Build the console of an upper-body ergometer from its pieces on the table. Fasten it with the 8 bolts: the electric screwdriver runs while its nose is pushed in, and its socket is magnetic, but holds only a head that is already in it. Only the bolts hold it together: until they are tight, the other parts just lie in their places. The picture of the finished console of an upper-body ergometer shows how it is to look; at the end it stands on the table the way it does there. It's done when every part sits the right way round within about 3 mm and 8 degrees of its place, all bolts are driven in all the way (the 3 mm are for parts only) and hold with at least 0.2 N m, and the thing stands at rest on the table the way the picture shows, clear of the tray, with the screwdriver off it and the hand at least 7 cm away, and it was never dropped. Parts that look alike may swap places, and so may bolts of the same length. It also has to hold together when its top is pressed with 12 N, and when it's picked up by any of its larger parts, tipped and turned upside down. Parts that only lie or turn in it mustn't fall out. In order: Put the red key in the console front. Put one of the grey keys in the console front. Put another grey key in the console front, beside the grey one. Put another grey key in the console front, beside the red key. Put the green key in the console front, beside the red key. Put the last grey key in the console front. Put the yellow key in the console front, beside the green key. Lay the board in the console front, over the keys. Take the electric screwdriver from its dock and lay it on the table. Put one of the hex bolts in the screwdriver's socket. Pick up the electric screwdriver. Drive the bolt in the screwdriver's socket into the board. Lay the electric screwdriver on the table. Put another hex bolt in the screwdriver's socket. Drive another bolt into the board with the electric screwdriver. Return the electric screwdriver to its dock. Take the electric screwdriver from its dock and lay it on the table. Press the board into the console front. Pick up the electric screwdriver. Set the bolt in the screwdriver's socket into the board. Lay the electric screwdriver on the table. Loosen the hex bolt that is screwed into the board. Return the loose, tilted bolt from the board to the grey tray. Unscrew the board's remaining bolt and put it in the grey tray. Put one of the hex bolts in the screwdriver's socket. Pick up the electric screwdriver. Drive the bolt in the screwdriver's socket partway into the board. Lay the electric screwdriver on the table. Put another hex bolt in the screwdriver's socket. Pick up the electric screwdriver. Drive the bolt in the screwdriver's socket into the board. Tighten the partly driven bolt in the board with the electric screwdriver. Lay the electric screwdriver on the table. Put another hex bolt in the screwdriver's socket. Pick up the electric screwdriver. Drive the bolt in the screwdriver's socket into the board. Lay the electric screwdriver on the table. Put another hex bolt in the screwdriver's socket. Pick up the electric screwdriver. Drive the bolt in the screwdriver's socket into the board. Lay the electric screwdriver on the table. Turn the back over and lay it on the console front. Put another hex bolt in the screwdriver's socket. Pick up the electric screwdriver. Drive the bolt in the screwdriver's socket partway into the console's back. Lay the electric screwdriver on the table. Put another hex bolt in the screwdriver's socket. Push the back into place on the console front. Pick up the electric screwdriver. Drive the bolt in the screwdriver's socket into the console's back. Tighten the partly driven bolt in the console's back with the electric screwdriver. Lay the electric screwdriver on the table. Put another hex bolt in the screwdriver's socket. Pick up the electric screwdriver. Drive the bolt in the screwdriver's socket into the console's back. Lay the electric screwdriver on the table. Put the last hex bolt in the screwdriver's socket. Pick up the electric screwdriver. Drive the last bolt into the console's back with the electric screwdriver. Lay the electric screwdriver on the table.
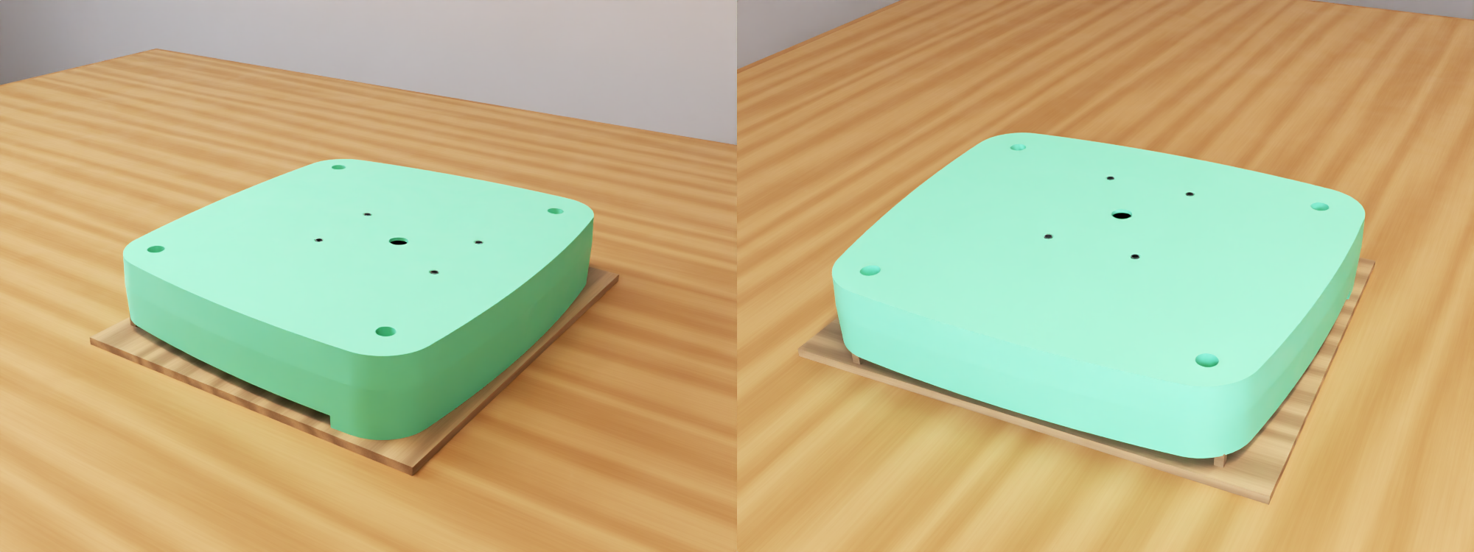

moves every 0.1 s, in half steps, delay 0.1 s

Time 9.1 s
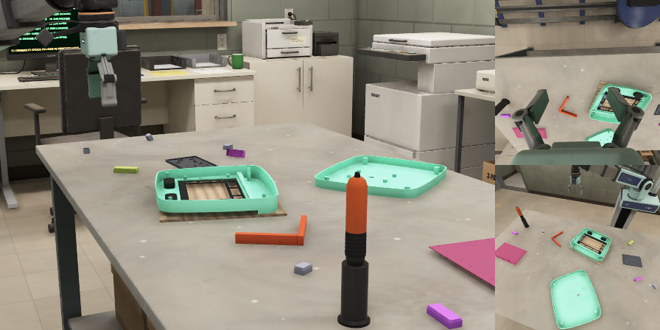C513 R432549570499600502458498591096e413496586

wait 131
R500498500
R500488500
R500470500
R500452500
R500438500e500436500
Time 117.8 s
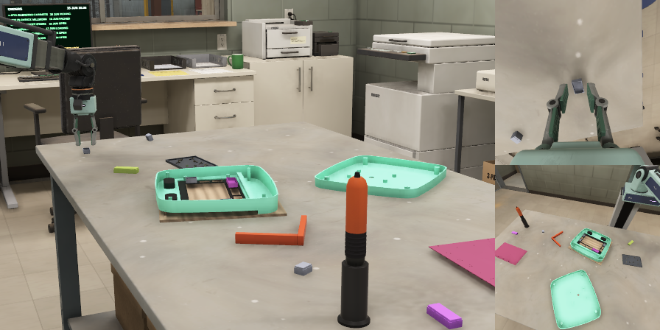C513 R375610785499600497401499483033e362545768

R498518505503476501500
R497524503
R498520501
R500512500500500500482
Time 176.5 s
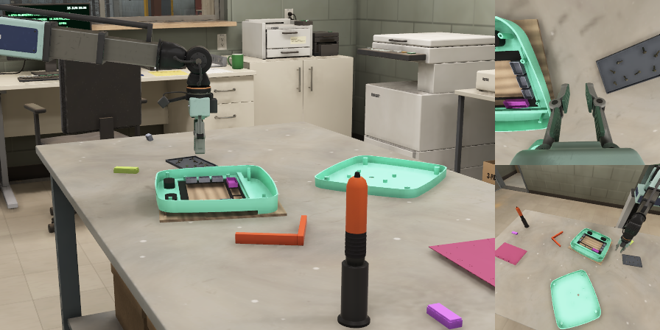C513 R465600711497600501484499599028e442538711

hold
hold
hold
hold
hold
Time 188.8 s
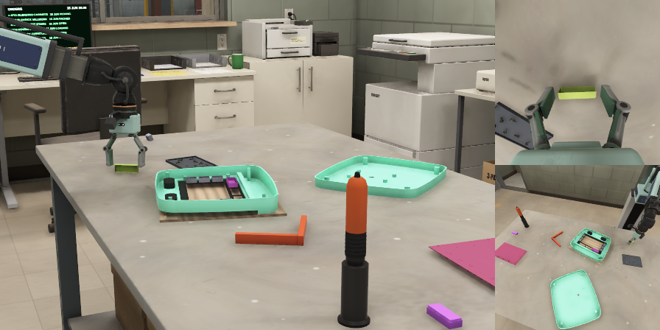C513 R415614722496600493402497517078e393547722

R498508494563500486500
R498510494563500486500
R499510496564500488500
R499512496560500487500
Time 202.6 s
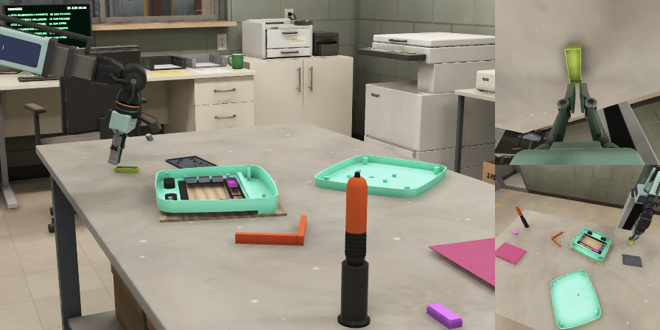C513 R409610726477597503483499401007e398546719

R530514488494500468500
R516524496497500482500
R506526500499500492500
R500520500
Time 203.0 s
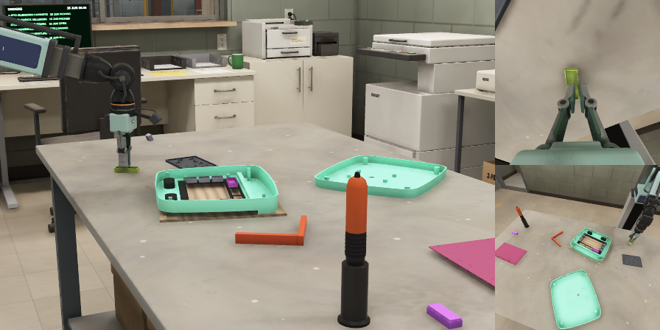C513 R415612723499600499483498401007e392546718

R500510500500500500492
hold
hold
hold
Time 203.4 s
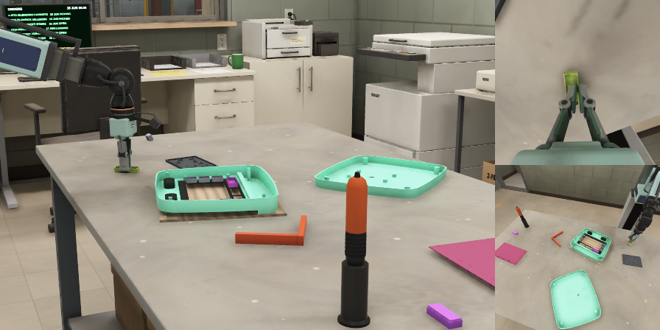C513 R416615723501600498483499401000e391548719

hold
hold
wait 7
R500496500
R500482500
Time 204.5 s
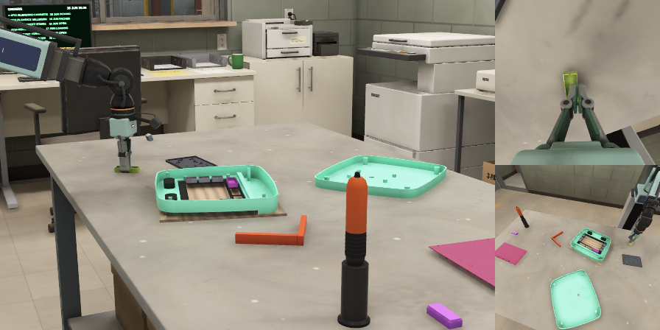C513 R416615723500600498483499401000e391548719

R499462498
R501434497
R507418491500504500500
R533430470501516497500
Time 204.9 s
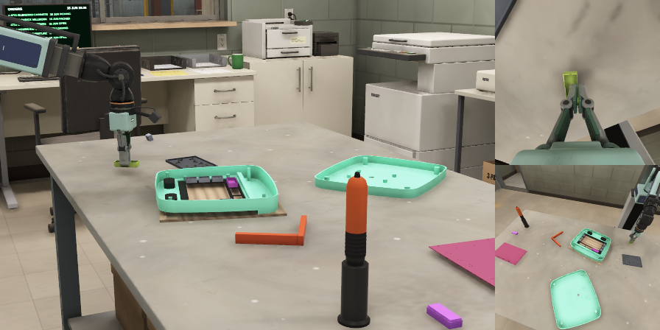C513 R416609723500600498483499401000e391543718

R562456446500530496500
R586482423502542495500
R597494413502548495500
R598500410502550495500
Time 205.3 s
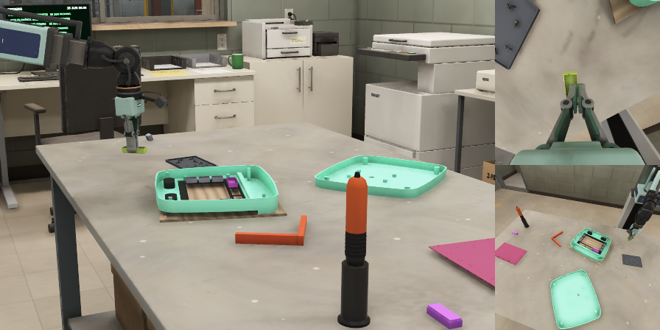C513 R424600715502600499469500405000e398536712

R598500410502550493500
R598502410502550493500
R597504408502550493500
R599504408502548493500
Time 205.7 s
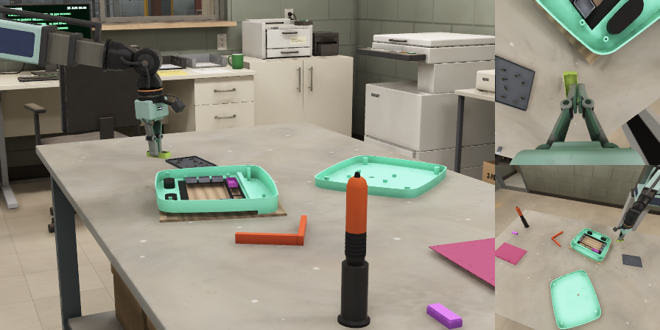C513 R442600699505600500443503418000e413536699

R600500409502548493500
R603498411502550493500
R604498410502550493500
R603500412502550493500
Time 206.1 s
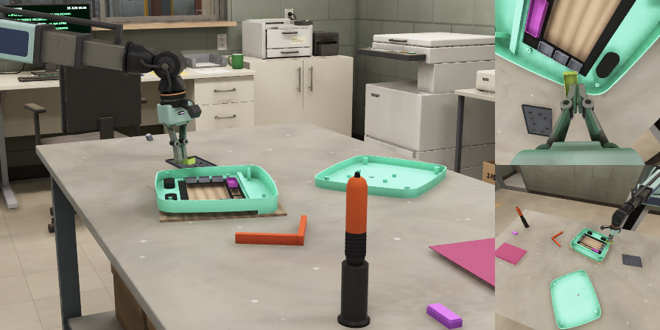C513 R457600685508600500424506436000e428537686

R601500413502548493500
R598498415502548493500
R594500416502548493500
R577510429500540496500
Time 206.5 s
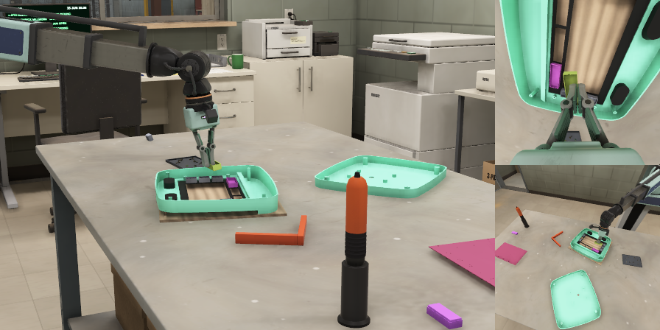C513 R477600668511599498407510464000e444538674

R557522448501528497500
R531532471501516497500
R514534486
R505526496
